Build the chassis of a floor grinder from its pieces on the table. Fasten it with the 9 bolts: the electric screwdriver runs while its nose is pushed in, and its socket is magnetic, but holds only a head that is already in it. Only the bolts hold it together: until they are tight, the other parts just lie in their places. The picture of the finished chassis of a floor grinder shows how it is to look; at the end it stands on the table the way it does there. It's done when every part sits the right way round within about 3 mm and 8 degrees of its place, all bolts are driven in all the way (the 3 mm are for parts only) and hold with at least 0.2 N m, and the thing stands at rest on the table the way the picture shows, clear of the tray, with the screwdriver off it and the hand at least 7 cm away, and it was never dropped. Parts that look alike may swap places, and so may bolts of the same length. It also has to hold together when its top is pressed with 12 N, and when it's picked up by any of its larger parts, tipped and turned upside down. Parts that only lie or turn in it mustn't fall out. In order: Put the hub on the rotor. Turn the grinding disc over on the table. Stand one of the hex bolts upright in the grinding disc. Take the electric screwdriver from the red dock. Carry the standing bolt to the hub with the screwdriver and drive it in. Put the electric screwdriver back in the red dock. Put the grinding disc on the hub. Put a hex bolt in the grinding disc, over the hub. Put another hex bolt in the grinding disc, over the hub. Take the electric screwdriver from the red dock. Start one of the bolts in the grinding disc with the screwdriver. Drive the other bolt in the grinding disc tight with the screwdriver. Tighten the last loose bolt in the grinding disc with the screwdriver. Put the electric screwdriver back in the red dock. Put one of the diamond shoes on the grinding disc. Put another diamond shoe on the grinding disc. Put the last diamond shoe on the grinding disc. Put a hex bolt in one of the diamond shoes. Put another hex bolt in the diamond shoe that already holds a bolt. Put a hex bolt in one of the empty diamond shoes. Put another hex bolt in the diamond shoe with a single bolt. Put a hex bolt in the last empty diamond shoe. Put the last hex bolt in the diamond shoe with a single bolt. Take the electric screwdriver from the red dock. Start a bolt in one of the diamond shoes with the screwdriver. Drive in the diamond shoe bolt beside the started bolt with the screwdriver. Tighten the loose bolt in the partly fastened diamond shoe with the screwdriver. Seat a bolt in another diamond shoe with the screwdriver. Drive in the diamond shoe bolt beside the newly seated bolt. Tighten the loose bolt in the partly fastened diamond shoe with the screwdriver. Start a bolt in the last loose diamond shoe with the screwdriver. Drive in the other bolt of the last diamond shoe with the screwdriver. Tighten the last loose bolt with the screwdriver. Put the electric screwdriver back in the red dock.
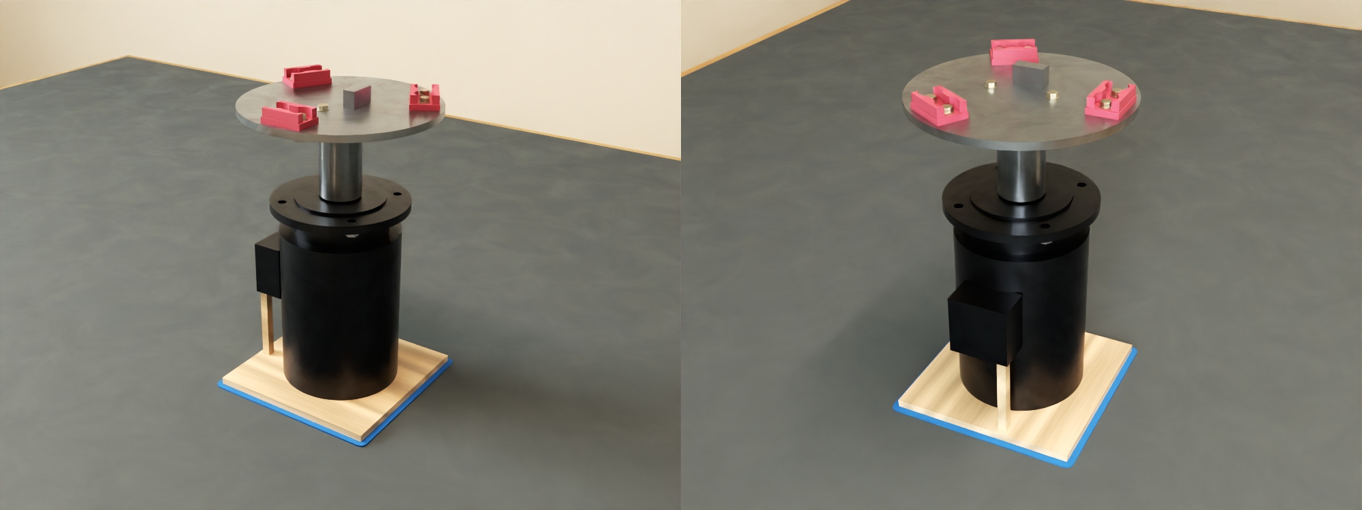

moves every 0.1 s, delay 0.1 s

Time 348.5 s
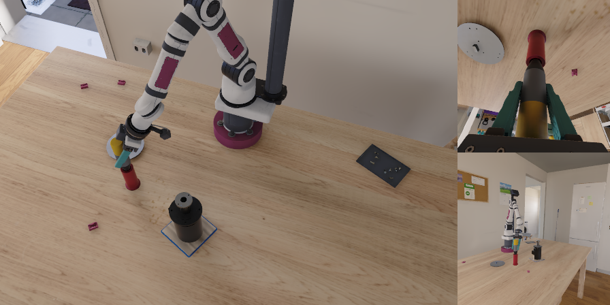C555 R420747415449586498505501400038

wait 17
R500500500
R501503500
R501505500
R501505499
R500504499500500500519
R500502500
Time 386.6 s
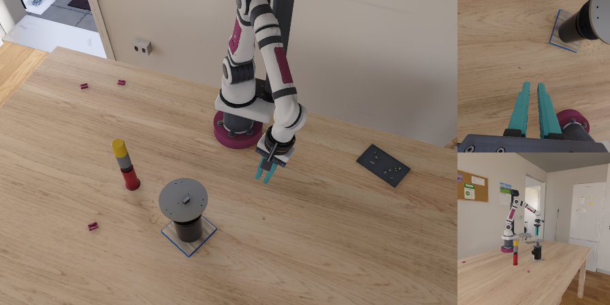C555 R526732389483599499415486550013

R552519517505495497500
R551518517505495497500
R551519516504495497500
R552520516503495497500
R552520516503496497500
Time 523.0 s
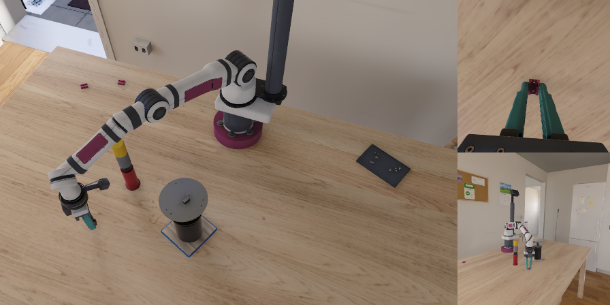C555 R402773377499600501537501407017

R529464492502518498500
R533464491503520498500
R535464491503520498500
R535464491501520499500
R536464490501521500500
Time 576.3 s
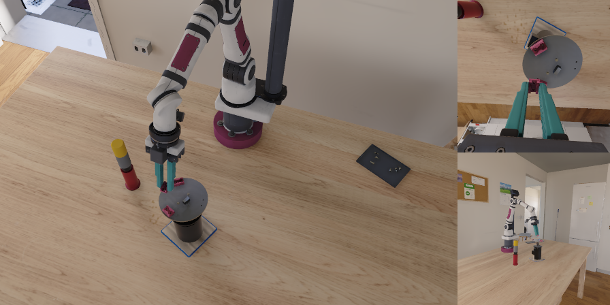C555 R466719374489596473593500463017

R542515494500491499500
R531520496501493499500
R518521498
R507518499
R501512500
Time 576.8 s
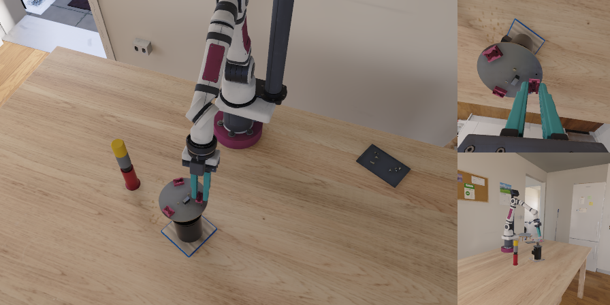C555 R485727371492596473597501476017

R500505500
hold
hold
R500500500
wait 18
R500501500
R500503499499500500500
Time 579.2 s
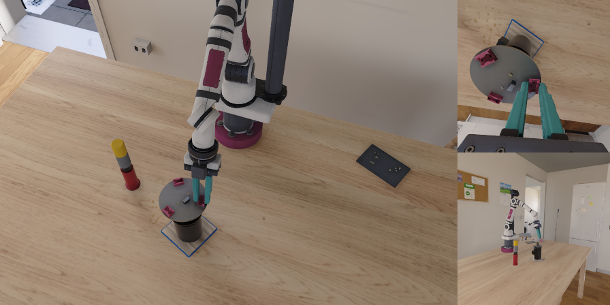C555 R485731371493596472597500476017

R500504499
R500503500
R500502500
R500502500
hold
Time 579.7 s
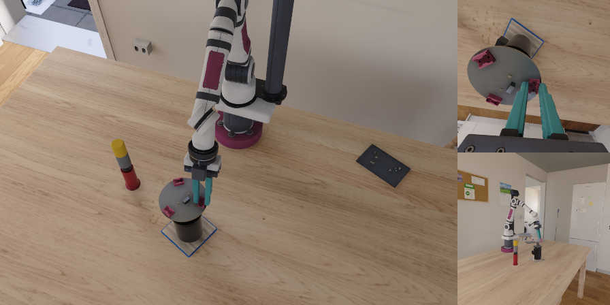C555 R485732371493596472597500476017

hold
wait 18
R501501500500500500514
R501501500500500500508
hold
hold
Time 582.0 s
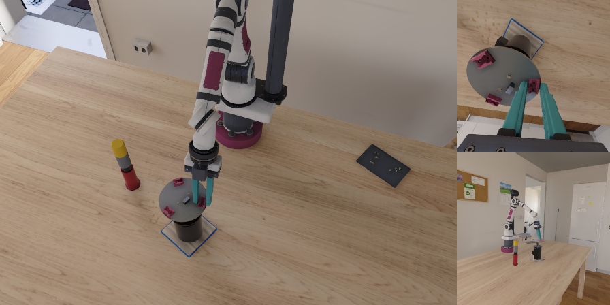C555 R485732371493596472597500476025

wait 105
R500499500
R500497500
R500495500500499500500
R502489500500498501500
R506486502500495502500
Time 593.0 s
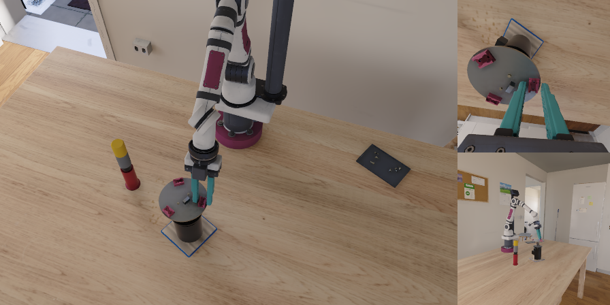C555 R485731371493596472597500476025

R515489505502487504500
R523494508503480505500
R528499510504475506500
R530502512505473506488
R531504513505473505500
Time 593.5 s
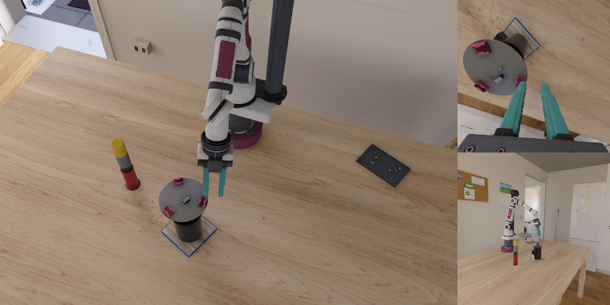C555 R496727375493596473599510508025

R532506513505473505500
R533508514505472504500
R534509515505472503500
R534511515506472502500
R535512514506472502500
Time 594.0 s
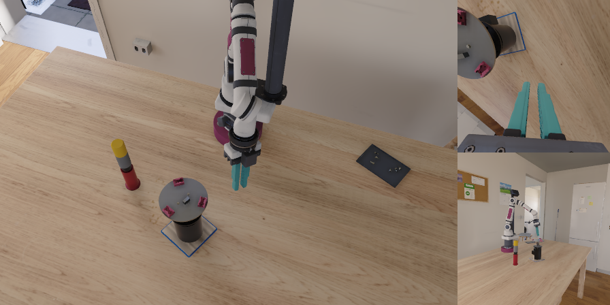C555 R513730382496598479582515555013

R535513514506472501500
R535513515505472501500
R535513515505472501500
R535513515505471501500
R535513515505471501500
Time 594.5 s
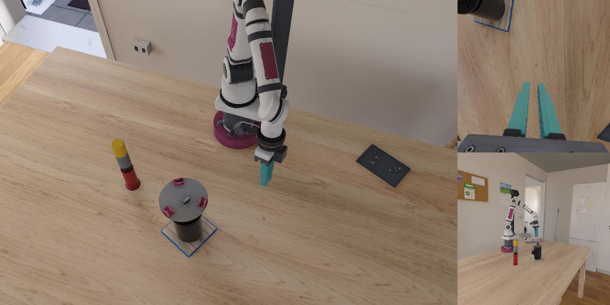C555 R529736389500599486549512587013

R534512515504472500500
R534512515504472500500
R534512515504472500500
R533512514503472500500
R533512514503472500500
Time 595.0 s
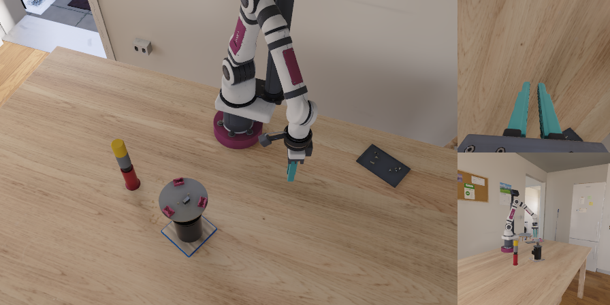C555 R547743398502600495499506600013

R533512515502472500500
R534512516502471499500
R534512515502471499500
R534512515502472499500
R534513515501472499500
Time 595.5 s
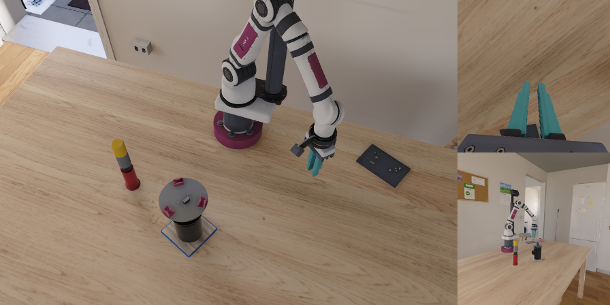C555 R564749406502600499450502586013

R534513515501471499500
R534513516501472499500
R534513516501472498500
R534513516501472498500
R535513516501471498500
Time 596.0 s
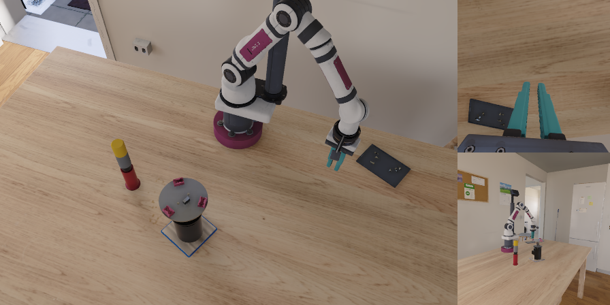C555 R581756414501600502414500551013

R535514516500471497500
R536514515500472497500
R536514515499472497500
R535514515499472497500
R534513515498472497500
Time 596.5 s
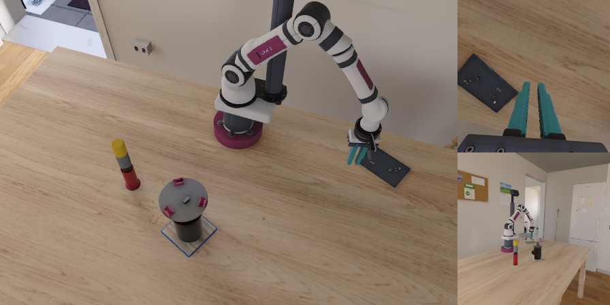C555 R601763423502600502400503496013

R534513514498472496500
R533513514497473496500
R530514513497475496500
R526517511497479497500
R520519508498483497500
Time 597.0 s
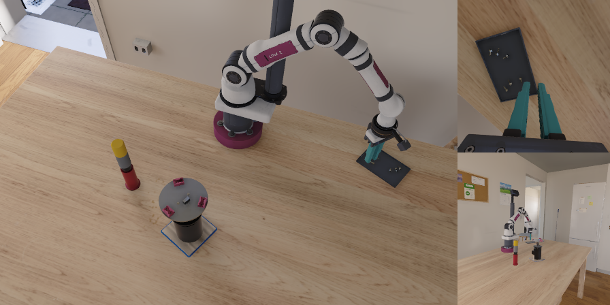C555 R617770431506600500413505450013

R513518504499490498500
R506515501
R502509500
hold
hold
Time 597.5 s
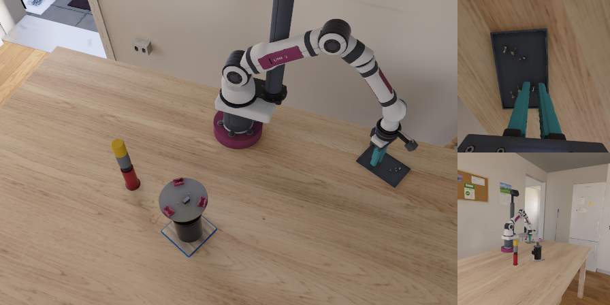C555 R622777432508600499420506440013

R500500500
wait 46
R500501500
R501505500
R501507500
R500507500
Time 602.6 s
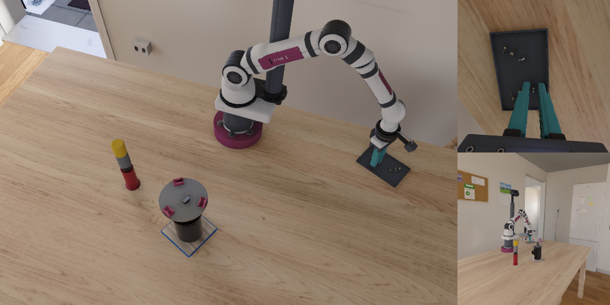C555 R622779432508600499420506440013

R500506500
R500504500
R501502500
hold
hold
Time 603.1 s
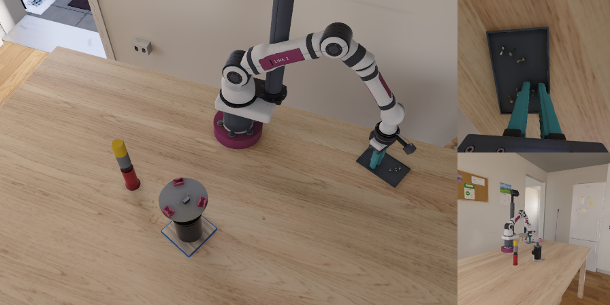C555 R622781432508600499420506440013

R500500500500500499487
hold
hold
hold
hold
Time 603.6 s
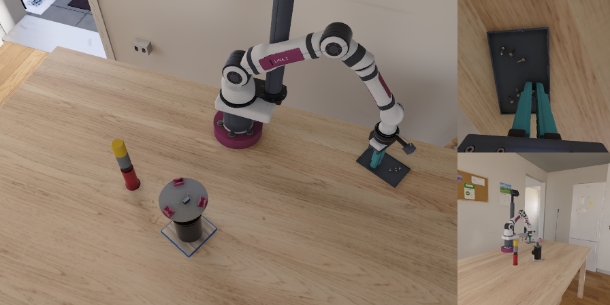C555 R622781432509600499420507440006

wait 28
R500498500
R499495500
R498488499499501501500
R493483497499502503500
R480480491499507507500
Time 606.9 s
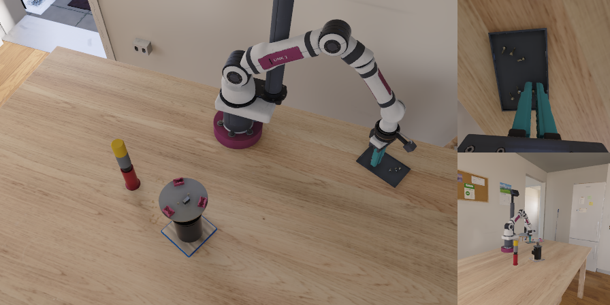C555 R621777432507600498419505442006

R466479484497512510500
R456479480495515513500
R451481478494517516500
R449481477492519517500
R449481477491519517500
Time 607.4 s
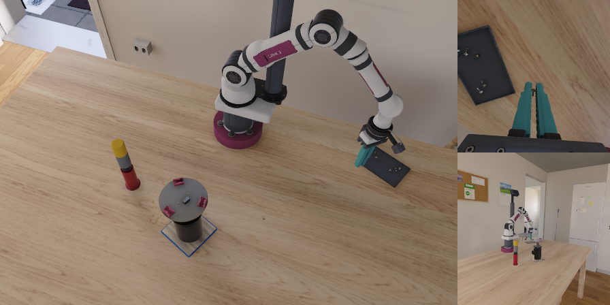C555 R598766422485598491408483466006

R448481477490519517500
R448481477489519517500
R448480477488519517500
R449480477487519517500
R449481478486519516500
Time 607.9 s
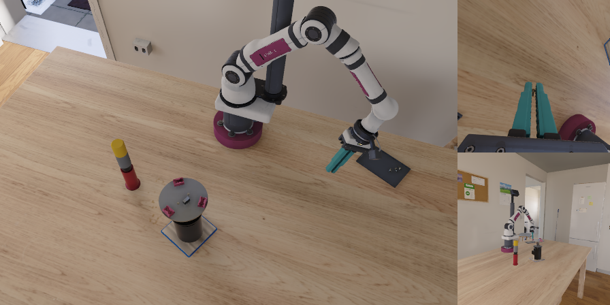C555 R572756409455588483411455504006

R450481478485519516500
R450480478484519516500
R450480479484519516500
R451479479484519515500
R451478479483518515500
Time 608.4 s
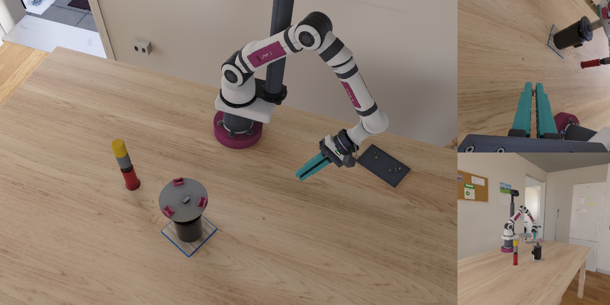C555 R545745398429568483433442546006

R452479480482518515500
R452479481481517514500
R452479481481516514500
R453479481481515514500
R454479482480515514500
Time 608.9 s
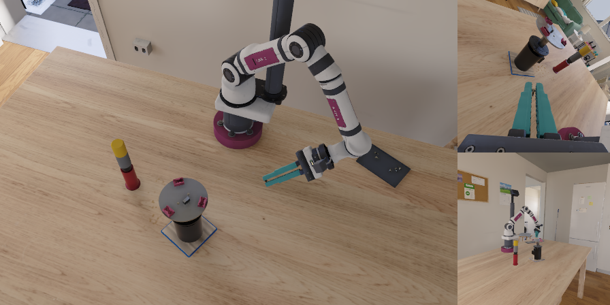C555 R520734387411545489466451580006

R454480483479514514500
R454481482479513514500
R454483482479513513500
R455485483479512512500
R458489484480511511500
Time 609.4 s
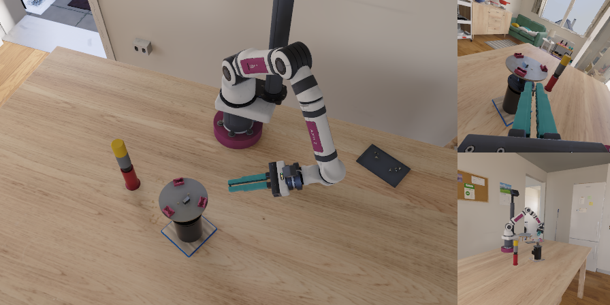C555 R499725379403524500494478597006

R463494487482509509500
R470501490486507507500
R482508494492503504500
R493512497497501502500
R499508499
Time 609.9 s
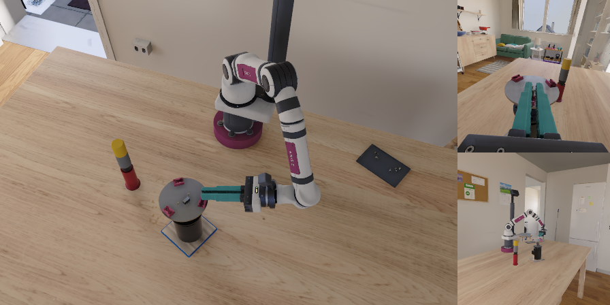C555 R484725374401513508508502600006

R500503500
hold
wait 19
R500502500
R499503500
R499503500
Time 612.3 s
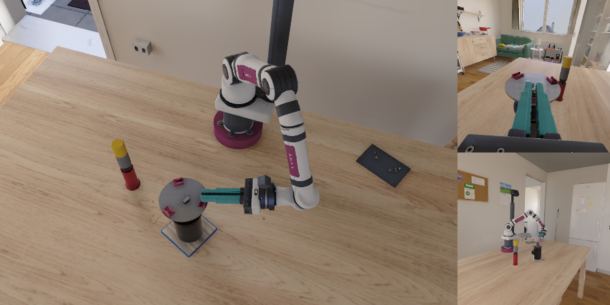C555 R484727374401513508508502600006

R500502501
R500502501
R500503501
hold
hold
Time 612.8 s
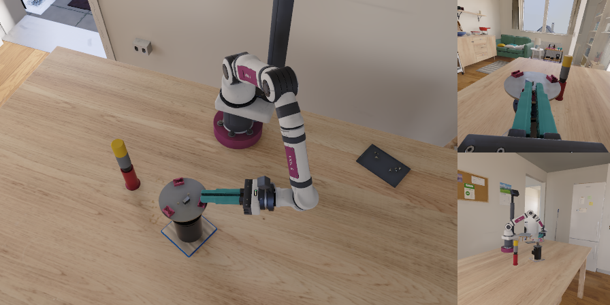C555 R484728374401513508508502600006

hold
hold
hold
hold
hold
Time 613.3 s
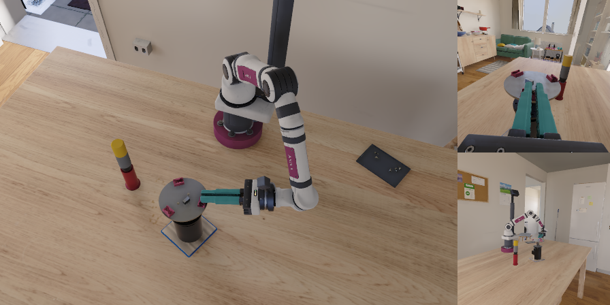C555 R483728374401513508508502600006

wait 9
R500500500500500500515
R500500500500500500507
hold
hold
hold
hold
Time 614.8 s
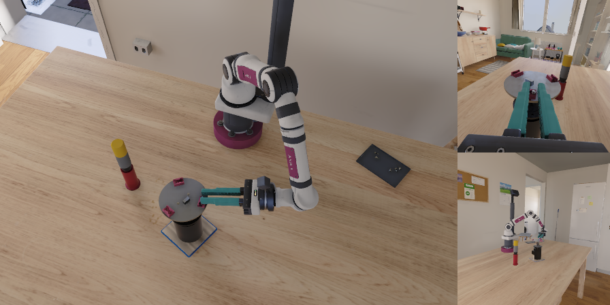C555 R483728374401513508508502600013

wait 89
R500498500
R501496500
R504492500501500499500
R508489502502499498500
R520493506504497496500
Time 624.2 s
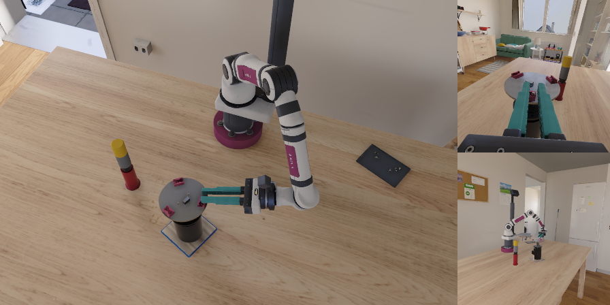C555 R484726374401514508508501600013

R535501510506496493500
R545508513508495490500
R549512515510495487500
R551516516511495486500
R551518516511495485500
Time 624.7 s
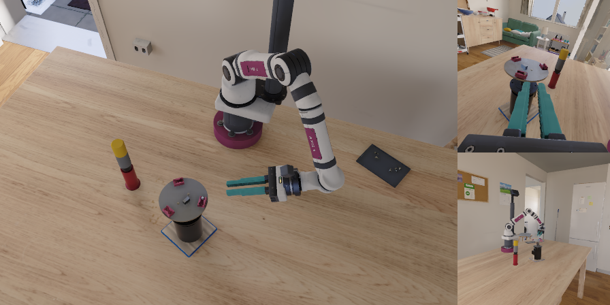C555 R505728380404529502498487599013

R551520517511494484500
R551520517511494483500
R551520517511494483500
R552520517511493484500
R552520518510492484500
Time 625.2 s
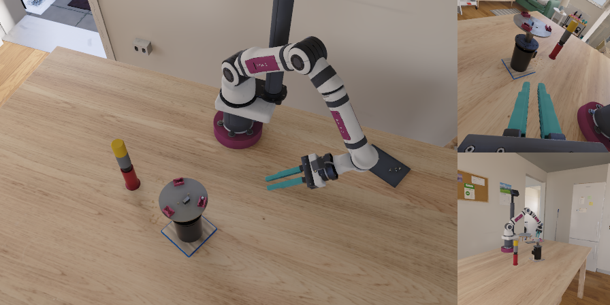C555 R529737388414552500483472594013

R552520518509491483500
R552519518509491483500
R553519518509491483500
R553519518509491483500
R553518518508490483500
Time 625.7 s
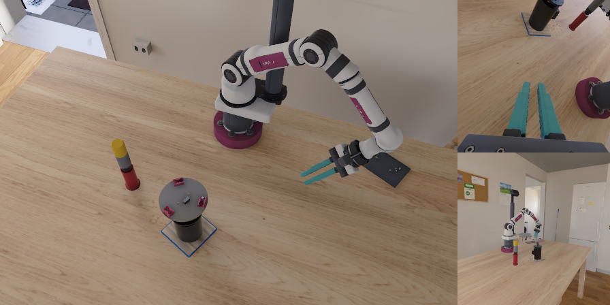C555 R560748399434575498457464583013

R553517517508490483500
R554518517507491483500
R554519517507491482500
R553518518506491482500
R553518518506491482500
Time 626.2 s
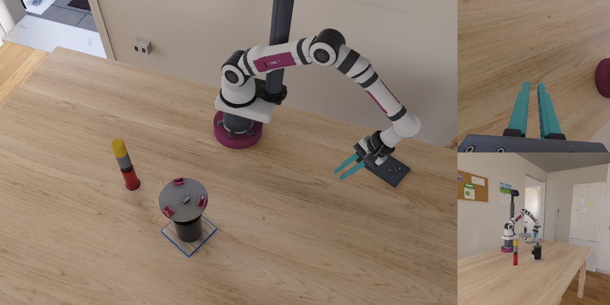C555 R587757409458591499434470569013

R554518518506491483500
R554518518505491483500
R554517519504492482500
R553517518503492482500
R550517516503493483500
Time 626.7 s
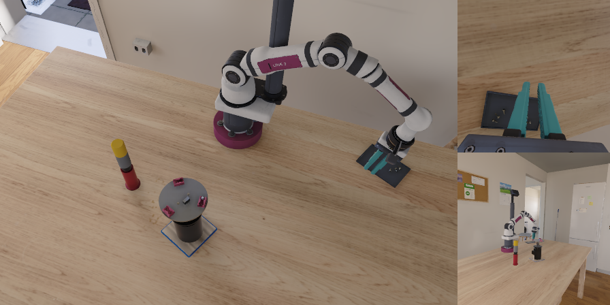C555 R612766418482598503419483556013

R542518514502494485500
R532519511501496488500
R520518506501497492500
R509516502
R502511500500500498500
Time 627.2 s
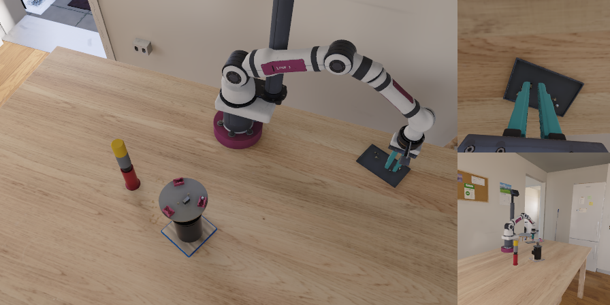C555 R632776425502600505412500547013

R500505500
hold
hold
hold
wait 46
R500503500
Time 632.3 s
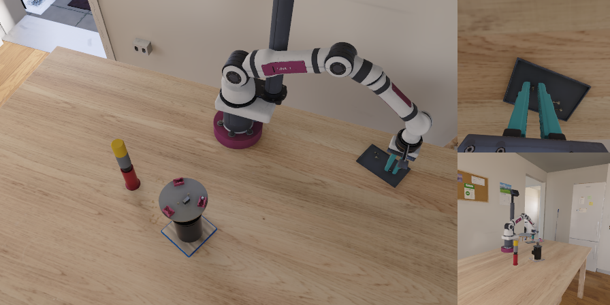C555 R632778425504600505412501547013

R501507501
R501508501
R501506500
R500504499
R500503500
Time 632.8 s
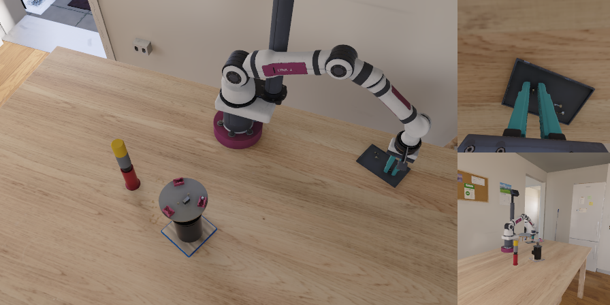C555 R632781425504600505412501547013

hold
hold
R500500500500500500487
hold
hold
hold
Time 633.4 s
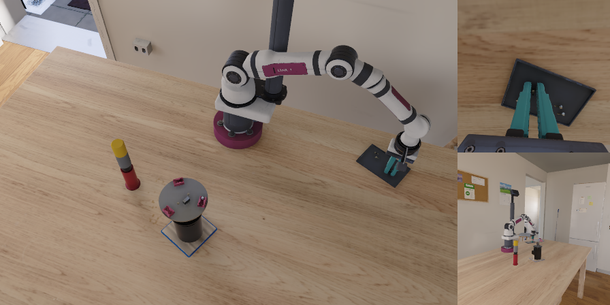C555 R632781425504600505412501547006

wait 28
R500498500
R500495500
R498489499
R493483497499500502500
R479478492496501506500
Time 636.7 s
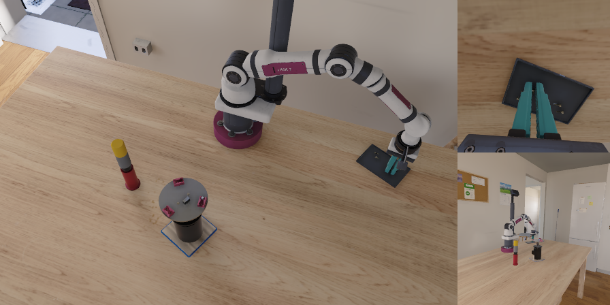C555 R632778425504600505412501547006

R463478486494502510500
R453479482492503513500
R449481480491503514500
R447481479491504515500
R447481479491504515500
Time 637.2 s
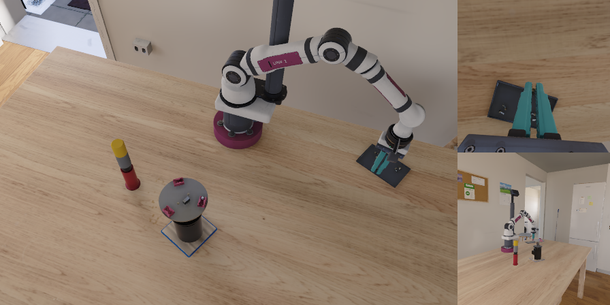C555 R613768417489599494414493551006

R447480479491505514500
R447480479491505514500
R447480480490505514500
R446480480489505514500
R447480481489505513500
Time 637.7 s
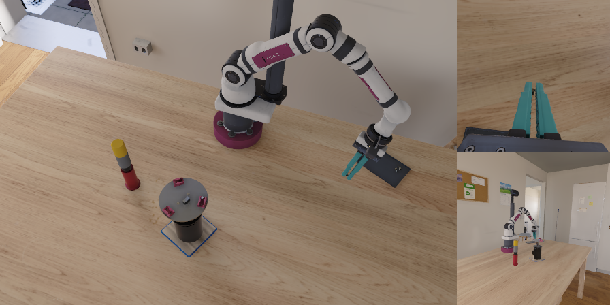C555 R586758406466592481421484559006

R447480481489505513500
R447479481489505513500
R447479480489505513500
R447479480489505512500
R446479480488505512500
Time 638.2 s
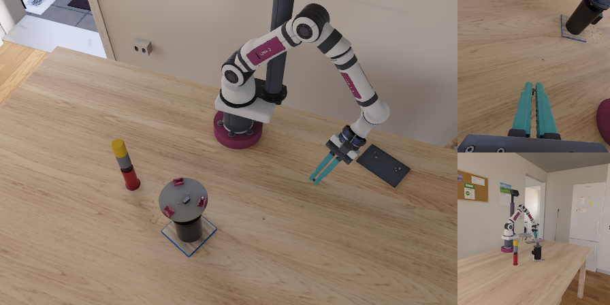C555 R555746394445577467432481570006

R446479480488505512500
R447479480488504511500
R448478482488503511500
R448478483487503512500
R448478483487502512500
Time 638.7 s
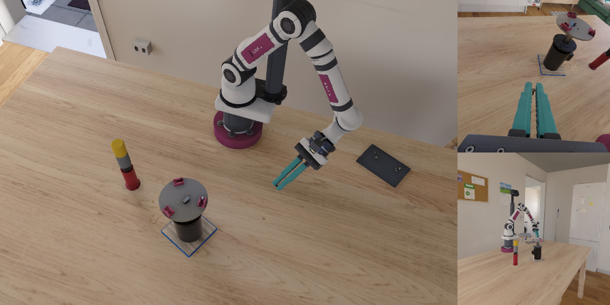C555 R527735384430558458440485578006

R448479483488502511500
R449481483488502510500
R449483482488502509500
R450485482488503507500
R451489483489503506500
